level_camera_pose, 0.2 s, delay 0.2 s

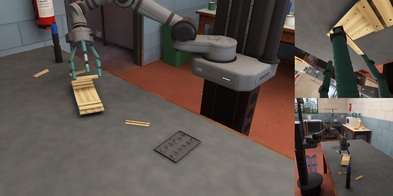R -252 493 1074, 19 78 -60, -23 62 75, 110. Base. Camera 612, 1 49 87, 100 -1 0
R437623518519578440477562575110 B500500500

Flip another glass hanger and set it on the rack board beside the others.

R432621522524572435475569568107
